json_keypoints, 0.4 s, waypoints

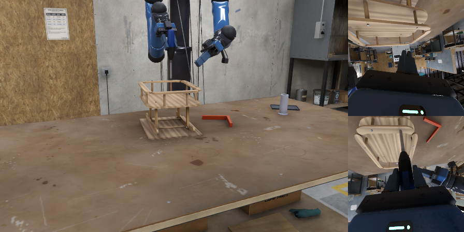R 575 -227 352, 60 13 -79, -21 98 0, 36. L 728 -138 288, 35 -75 -56, 93 23 28, 2. Base. Camera 1982 -561 406, -94 23 -26, 24 97 0
{"right": {"points": [502.5, -242.4, 446.3, 580.7, -254.3, 351.7, 568.8, -199.2, 351.8]}, "left": {"points": [686.0, -47.5, 354.3, 738.5, -135.3, 290.6, 718.3, -140.2, 284.4]}, "base": [0.0, 0.0, 0.000]}

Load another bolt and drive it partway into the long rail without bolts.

{"right": {"points": [503.0, -243.1, 446.8, 577.4, -237.0, 352.2, 573.1, -217.2, 352.3]}, "left": {"points": [686.7, -47.5, 354.1, 738.4, -135.5, 290.1, 719.7, -140.0, 284.5]}, "base": [0.1, 0.3, 0.001]}
